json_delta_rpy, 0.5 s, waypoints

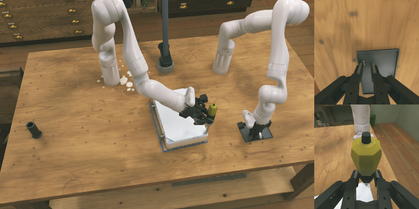R 533 95 207, 14 81 -57, 99 -17 0, 32. L 553 341 31, 0 3 -100, -100 3 0, 20. Camera 1148 -214 1131, -61 8 -79, 14 99 0

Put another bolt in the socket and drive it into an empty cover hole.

{"right": {"position": {"x": -0.1, "y": -0.1, "z": -5.4}, "rotation": {"roll": 0.0, "pitch": 0.2, "yaw": -0.1}, "grip": 0.00}, "left": {"position": {"x": 0.9, "y": 0.1, "z": -1.8}, "grip": 0.15}}
